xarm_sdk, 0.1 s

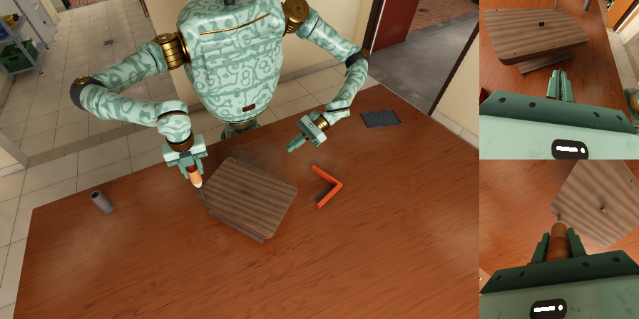R 466 -307 250, -1 -1 -100, 10 100 -1, 34. L 421 45 134, 0 -87 -50, -100 0 0, 2. Base. Camera 988 -296 840, -64 17 -75, 37 92 -11
right.set_servo_cartesian([466.4, -307.0, 249.6, -179.6, -0.5, 174.4])
right.set_gripper_position(263)
left.set_servo_cartesian([420.8, 44.9, 134.4, 179.8, -60.1, -90.0])
left.set_gripper_position(18)
base.move(0.0, 0.0, 0.0)

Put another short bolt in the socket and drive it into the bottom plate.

right.set_servo_cartesian([463.7, -299.0, 280.6, -180.3, -0.2, 174.4])
right.set_gripper_position(189)
left.set_servo_cartesian([420.1, 45.3, 134.8, 179.8, -60.1, -90.0])
left.set_gripper_position(34)
base.move(0.0, 0.1, 0.0)
